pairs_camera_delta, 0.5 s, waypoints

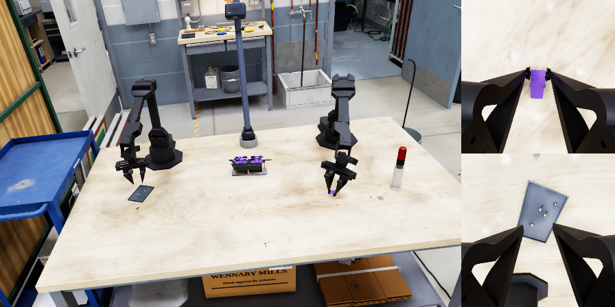R -426 126 1641, 9 84 53, -99 12 -2, 39. L 436 154 1525, -12 93 35, -64 -34 69, 32. Camera 1003, -9 -85 -52

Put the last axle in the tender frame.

R: position x=+13 y=-1 z=+10 rotation rx=-3.8 ry=-37.0 rz=-23.3 grip=-7 | L: position x=-57 y=-37 z=-5 rotation rx=-1.1 ry=+30.1 rz=+12.3 grip=-2
